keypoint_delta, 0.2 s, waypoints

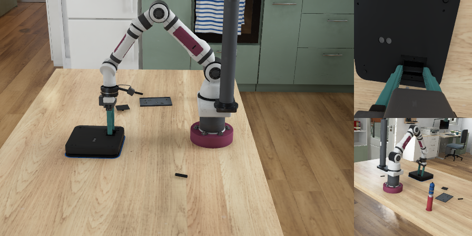R -247 838 1769, 0 100 -9, 3 9 100, 42. Camera 893, 0 41 91, 100 -1 0

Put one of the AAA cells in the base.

R500501496500503519499497499
